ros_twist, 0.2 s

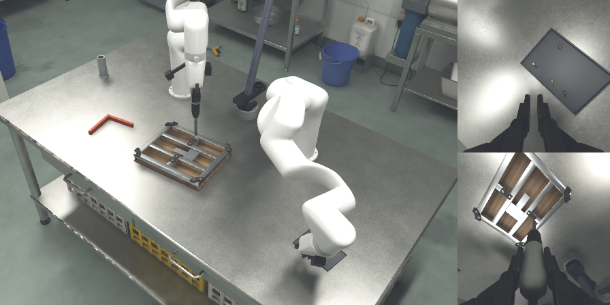R 317 -10 1023, 2 0 -100, -66 -75 -1, 31. L 507 628 821, -25 -38 -89, -55 81 -19, 11. Camera 1370 960 1989, -60 -46 -66, -63 78 3

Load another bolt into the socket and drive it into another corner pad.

right_twist: {linear: {x: 0.000, y: 0.000, z: 0.000}, angular: {x: 0.00, y: 0.00, z: 0.00}}
right_gripper: {position: 0.000}
left_twist: {linear: {x: -0.074, y: 0.087, z: 0.001}, angular: {x: 0.41, y: 0.38, z: 0.88}}
left_gripper: {position: 0.011}
